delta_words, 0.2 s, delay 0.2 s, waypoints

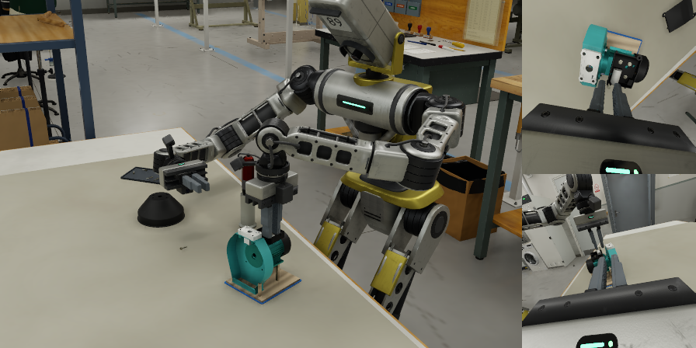R -136 551 1265, 54 -3 -84, -84 0 -54, 10. L 26 580 1105, 0 100 0, 70 0 72, 15. Base. Camera 724, 0 38 93, 100 -1 0

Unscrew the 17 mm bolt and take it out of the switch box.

R near 1 tipaway 0 close 1 L right 0 cw 54 B500500500
